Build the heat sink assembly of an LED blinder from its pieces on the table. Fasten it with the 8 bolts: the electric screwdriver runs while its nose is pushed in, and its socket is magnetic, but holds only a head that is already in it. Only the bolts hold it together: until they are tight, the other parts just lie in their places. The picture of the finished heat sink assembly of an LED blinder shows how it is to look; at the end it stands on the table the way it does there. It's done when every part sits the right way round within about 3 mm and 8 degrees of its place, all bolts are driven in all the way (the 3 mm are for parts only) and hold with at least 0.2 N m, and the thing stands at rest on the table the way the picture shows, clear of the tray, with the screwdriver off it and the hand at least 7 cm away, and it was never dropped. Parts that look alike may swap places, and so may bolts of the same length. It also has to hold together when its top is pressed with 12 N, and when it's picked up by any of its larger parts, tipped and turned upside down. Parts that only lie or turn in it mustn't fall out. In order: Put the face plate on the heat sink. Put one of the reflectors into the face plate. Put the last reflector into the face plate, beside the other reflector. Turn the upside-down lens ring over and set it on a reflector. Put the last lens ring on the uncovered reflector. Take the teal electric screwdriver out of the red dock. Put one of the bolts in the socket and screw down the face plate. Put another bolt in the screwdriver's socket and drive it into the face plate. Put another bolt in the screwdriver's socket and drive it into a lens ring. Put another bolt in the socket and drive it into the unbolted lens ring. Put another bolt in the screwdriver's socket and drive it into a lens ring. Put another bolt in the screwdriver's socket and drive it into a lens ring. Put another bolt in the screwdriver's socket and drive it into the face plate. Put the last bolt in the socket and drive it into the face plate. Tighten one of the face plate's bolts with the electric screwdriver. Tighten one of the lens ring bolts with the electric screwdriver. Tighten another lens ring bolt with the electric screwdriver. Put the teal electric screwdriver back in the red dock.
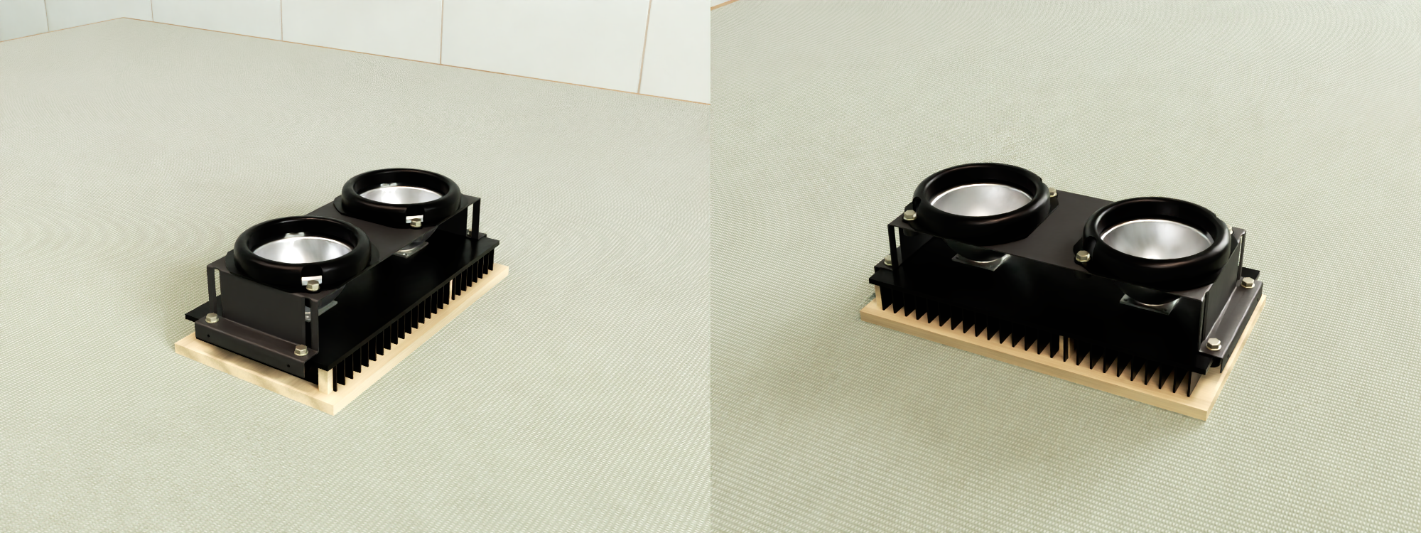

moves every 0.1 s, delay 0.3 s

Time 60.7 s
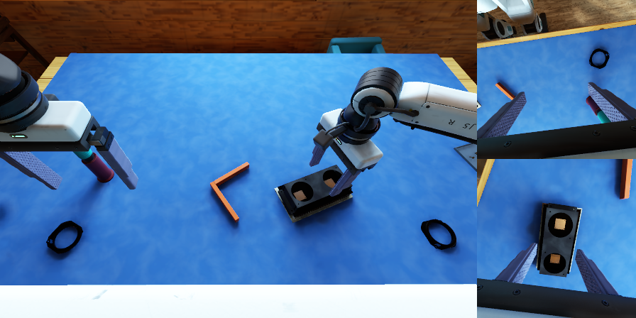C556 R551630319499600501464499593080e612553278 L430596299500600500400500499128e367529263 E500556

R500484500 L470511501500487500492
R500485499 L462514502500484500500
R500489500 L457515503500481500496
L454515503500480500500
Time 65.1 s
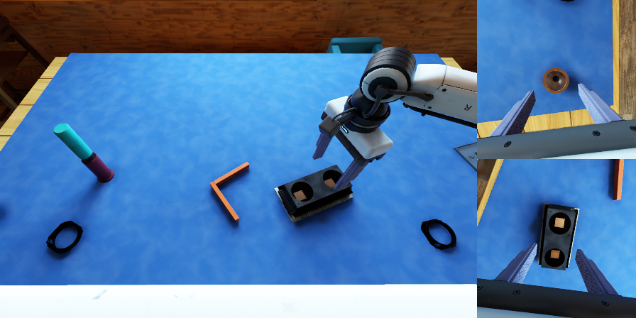C556 R551622319499600501464499593080e612550278 L330632304500600500500500400089e360539243 E500556

L504528502
L503527501
L501522500
L500515500
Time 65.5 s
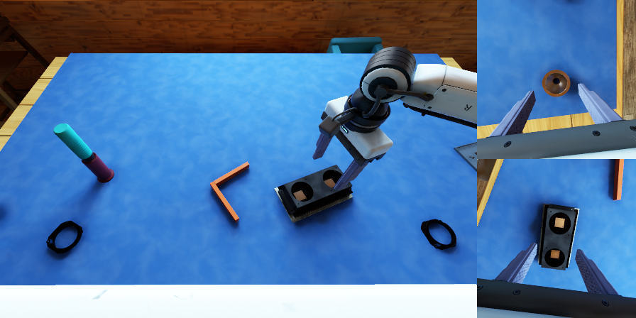C556 R551622319499600501464499593080e612550278 L331637304499600500501500400089e360540244 E500556

L500509500
hold
L500501500
L500500500500500500497
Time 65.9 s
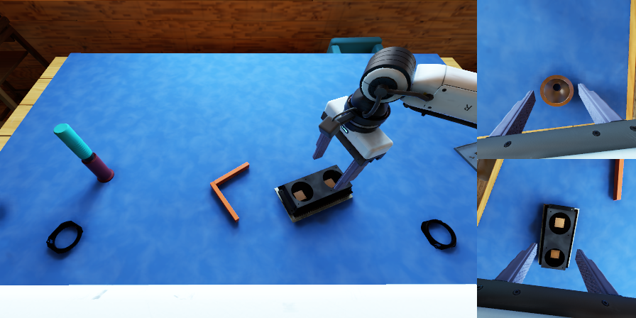C556 R551622319499600501464499593080e612550278 L332647305499600500501500400089e361544248 E500556

hold
hold
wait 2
L500500500500500500497
hold
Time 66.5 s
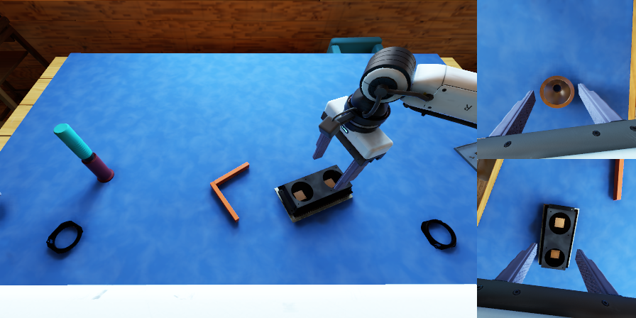C556 R551622319499600501464499593080e612550278 L332648305499600500501500400089e361544248 E500556

L500500500500500500497
hold
L500500500500500500497
hold
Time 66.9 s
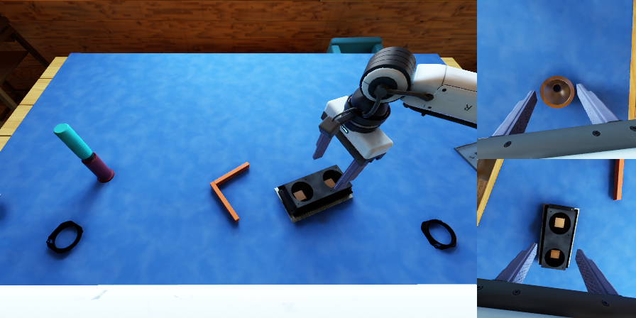C556 R551622319499600501464499593080e612550278 L332648305499600500501500400083e361544248 E500556

L500500500500500500497
hold
L500500500500500500497
hold
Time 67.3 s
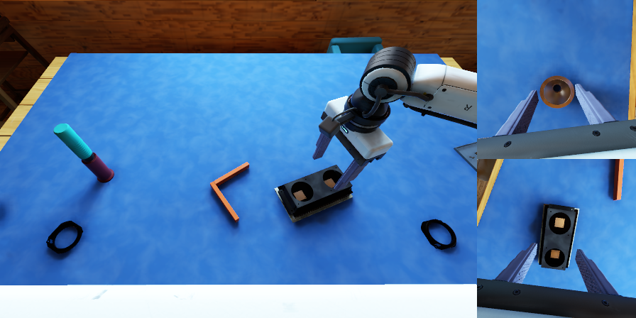C556 R551622319499600501464499593080e612550278 L332648305499600500501500400077e361544248 E500556

L500500500500500500497
hold
L500500500500500500497
hold
hold
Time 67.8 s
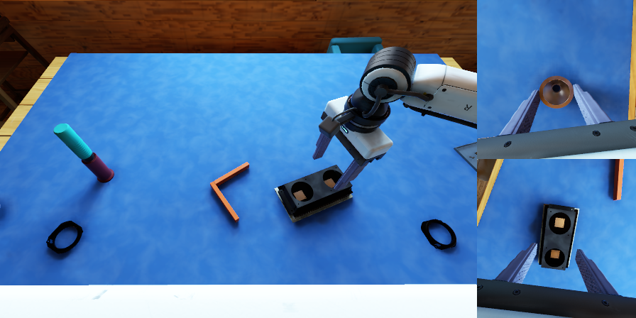C556 R551622319499600501464499593080e612550278 L332648305499600500501500400069e361544248 E500556

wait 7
R501497498 L500496500
R502493495 L500490499
R504485489 L499480499
R507475480 L499469500
R510467474 L502462500
R512462471 L508459499
R512462471 L516462498
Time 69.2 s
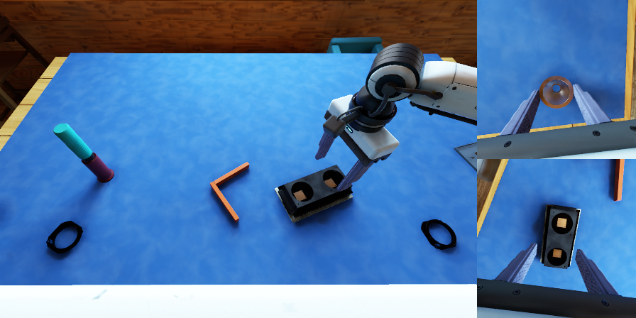C556 R552619316499600501463498593080e614548276 L332643304499600500501500400069e361542246 E500556

R511466473 L527469498
R509474478 L537476498
R506483485 L543481498
R503491491 L546484498
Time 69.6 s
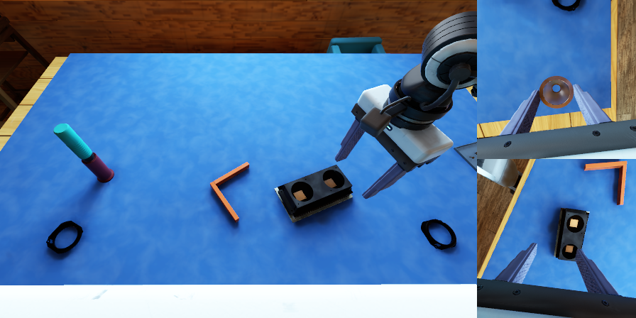C556 R557601303499600502463498593080e623540266 L337625304499600500501500400069e359537236 E500556

L546484498
L545483497
R500500500 L546483496
L547484496
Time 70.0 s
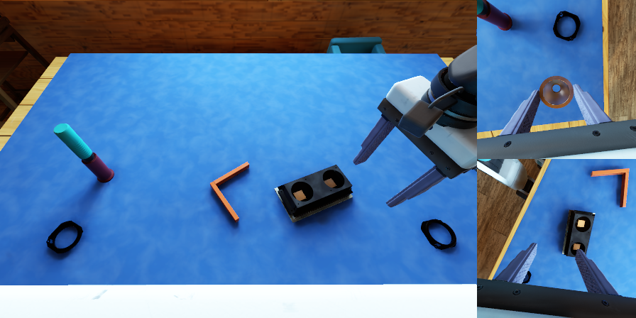C556 R560595297499600502463498593080e624538263 L353617303498600500501500400069e358536232 E500556

L546484497
L546484498
L547484499
L548484499
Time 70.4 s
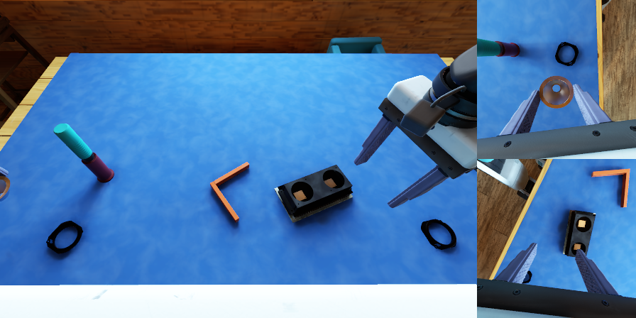C556 R560595297499600501463499593080e624538264 L376609301498600500501500400069e358535231 E500556

L548483498
L548482498e504496525
L548484498
L547484498
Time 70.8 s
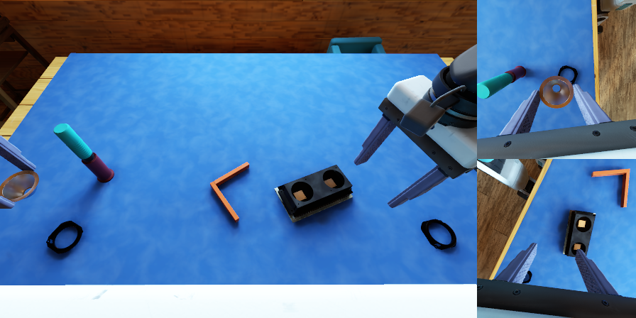C556 R560595297499600501464499593080e624538264 L394602300498600499501499400069e359535236 E500556

L547484497
L544484497
L540486498
L532489498
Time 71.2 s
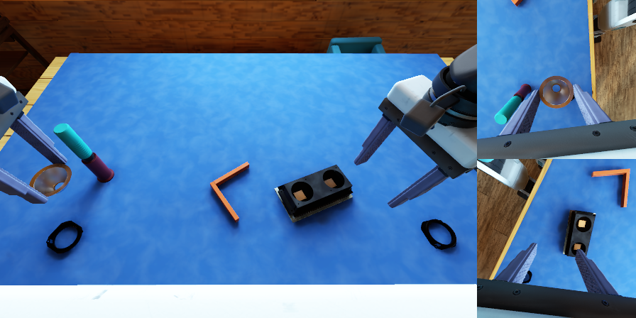C556 R560595297499600501463499593080e624538264 L415595299498600499501499400069e361534249 E500556

L522492499
L512496499
L505498500
hold
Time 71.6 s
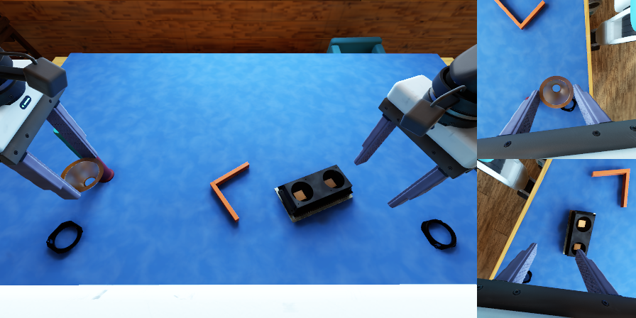C556 R560595297499600501463499593080e624538264 L432588298498600499501499400069e367531264 E500556

L500500500
hold
hold
B500500498
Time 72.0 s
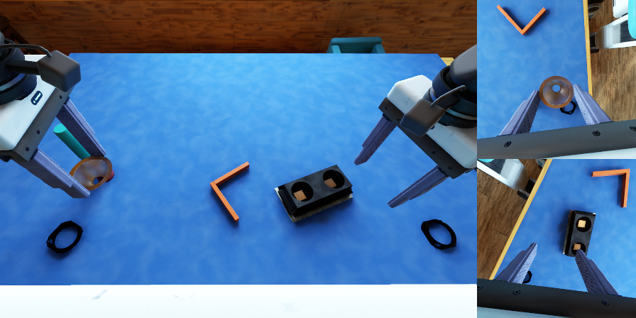C556 R560595297499600501463499593080e624538264 L435587298499600499501499400069e369531267 E500556

R502498499 L501498502500501500500 B499500493
R504498497500501500500 L504498503 B498500487
R507499494500502500500 L508498504500502500500 B496500480
R508500493500503500500 L509500506500503500500 B495500473
R509500493500503500500 L509500506500503500500 B495500466
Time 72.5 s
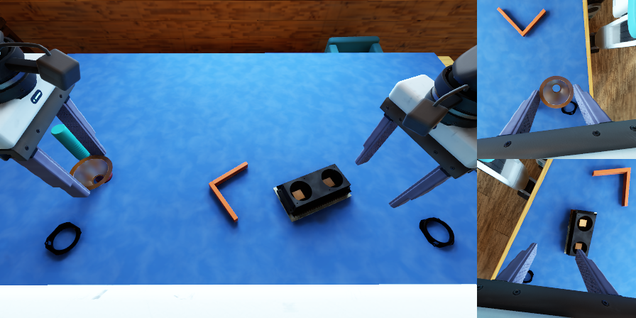C556 R560594297499600501464499593080e624538264 L436587298499600499500499400069e369531266 E500556

R509500493500503500500 L509500506501503500500e506495509 B494500460
R509500494500503500500 L509500506501503500500 B493500455
R508500493500503500500 L509500505500503500500 B492501449
R507500494500503500500 L508500505500503500500 B491501444
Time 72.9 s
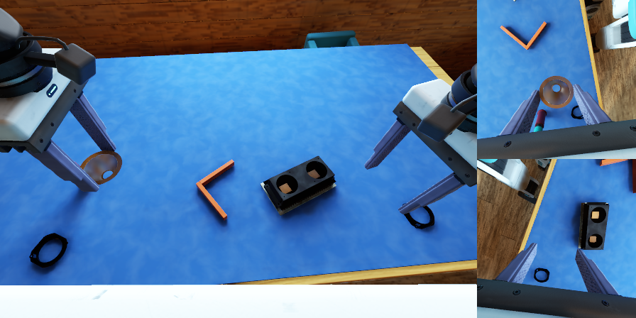C556 R564594294499600501468499595080e626538261 L439587301499600499496499400069e371530269 E500556

R506500494500503500500 L508500505 B490501439
R507500494500502500500 L508499504500502500500 B489500434
R507500494500502500500 L508499503500503500500 B489500430
R506500495 L507500503 B488501427
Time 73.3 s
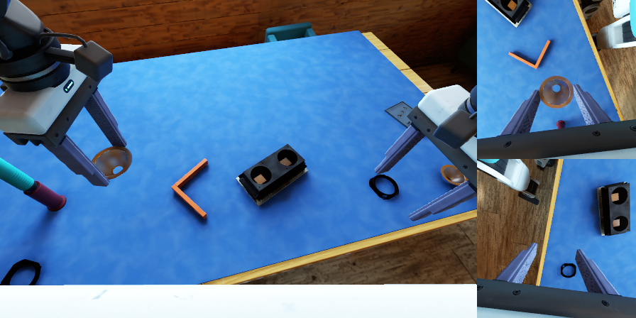C556 R567594291499600501472498596080e628537257 L443587303499600499492499400069e373529272 E500556

R504499496500501500500 L505500503501502500500 B488501424
R503499496500502500500 L504500502 B488501422
R503500497 L504500502 B487501420
R503501497500501500500 L504500502500501500500 B487501418
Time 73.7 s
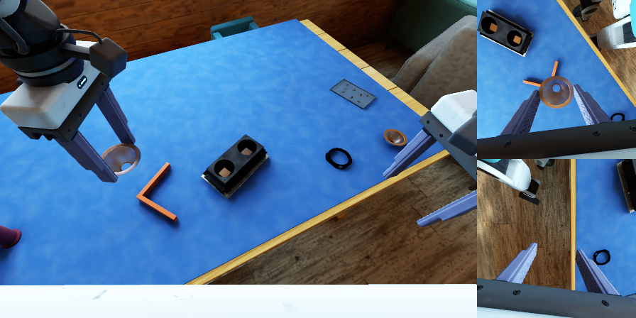C556 R570594288499600502475498597080e631537248 L446587305498600499488499401069e377529278 E500556

R503500497 L503500501 B487501417
R502500498 L502500501500501500500 B487501416
R501500499 L501500501 B486501417
B487501418
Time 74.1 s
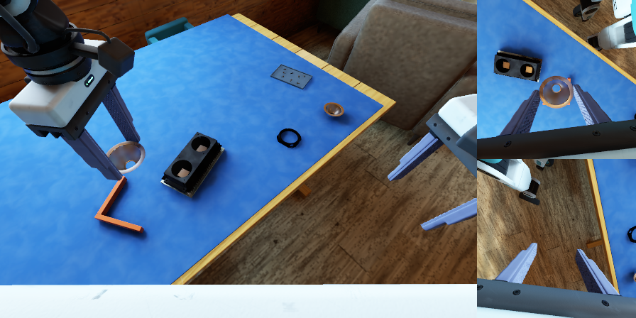C556 R571594287499600502477498597080e630536251 L448587305498600500487499401069e376529277 E500556

R499500500 L499500499 B487501419
R498500502 L498500499 B487501421
R498500502 L498500499500499499500 B488501424
R498500502 L497500498 B489501426
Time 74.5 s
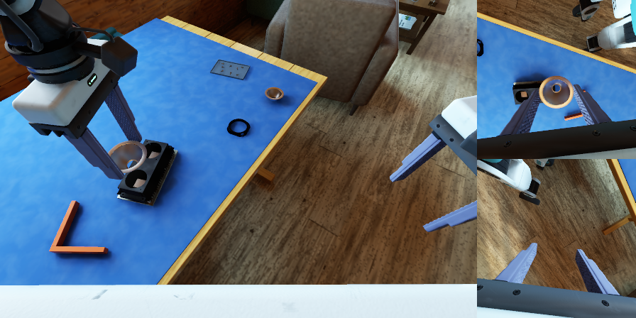C556 R571594287499600502477498597080e630536250 L448587306498600499486499401069e377529277 E500556

R497500503500499500500 L495500498500499500500 B489501429
R496500503500498500500 L495500498500498500500 B489500434
R495500504500498500500 L495500497 B490500439
R495500505500498500500 L494500496500498500500 B491501443
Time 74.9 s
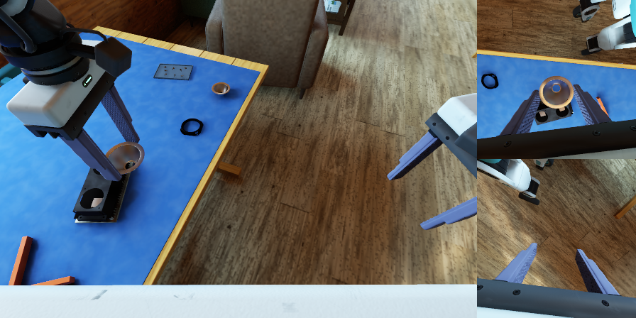C556 R570594288499600502477498597080e630536251 L447587305499600499487499401069e376529276 E500556

R494500505499498499500 L493500496 B492501448
R493500505500498499500 L492500496500498500500 B493500453
R493500506500498500500 L492500496500497500500 B493500459
R494500507500497500500 L493500496500497500500 B494500466
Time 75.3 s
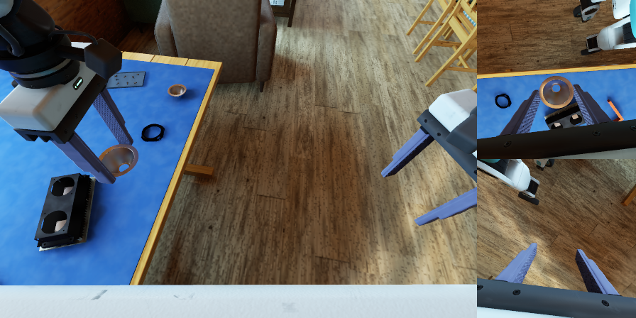C556 R568594290499600502474498596080e629537253 L444587304499600499490499400069e375529275 E500556

R492499507500497500500 L491500495500498500500 B495500472
R491500507500497500500 L490501494500497500500 B497500478
R492500507500497500500e495498511 L491501494500497500500 B498500485
R492500507500497500500 L491500494500497500500 B499500492
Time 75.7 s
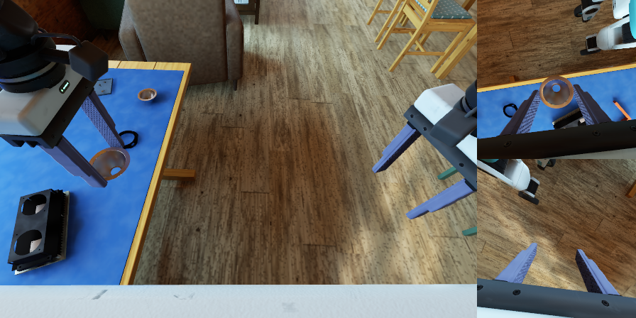C556 R565594292499600502470498595080e628538257 L441587302499600499494499400069e373529273 E500556

R491500507500497500500 L491500494500497500500 B503500498
R492500506500498500500 L492500495500498500500 B514500500
R494500505500499500500 L494500498500498500500 B529500500
R497501504500499500500 L497501501 B543500500
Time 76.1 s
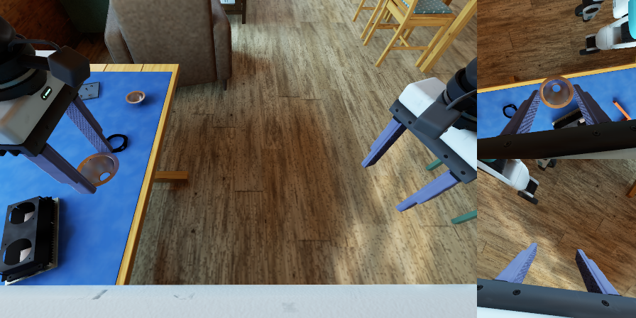C556 R562594296499600501465498594080e626537260 L437587299499600499498499400069e370530269 E500556

R499504503 L499504502 B551500500
B552500500
B547500500
L500499499 B536500500
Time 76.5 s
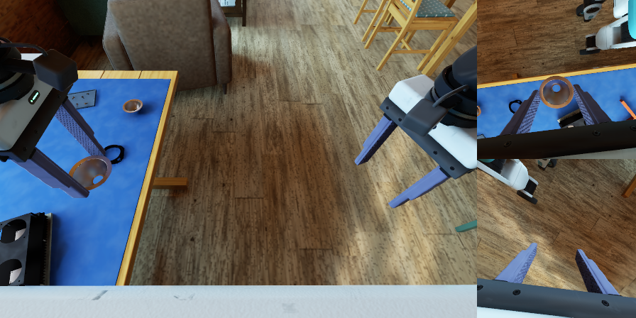C556 R560594297499600502463498593080e624538261 L435587298499600500501500400069e368530263 E500556

R500499499 B520500500
B506500501
R499496498 L499496496 B499500505
R496497501500499500500 L496497496500499500500 B500500512
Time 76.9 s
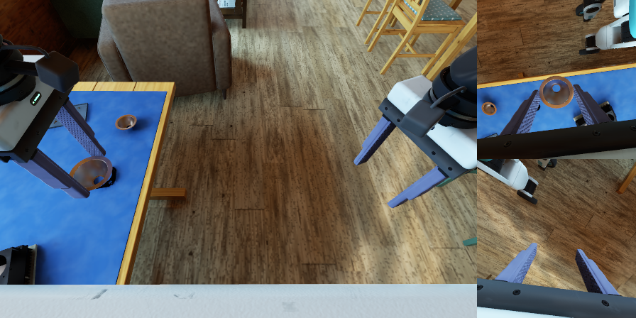C556 R560595297499600501463499593080e624538261 L435588297499600499501499400069e368530264 E500556

R493499505500498500500 L493500496500498500500 B503500519
R491501507500497500500 L492501495500497500500 B505500526
R491500507500497500500 L492500493500497500500 B506500533
R491500506500497500500 L491499493500497500500 B507500539
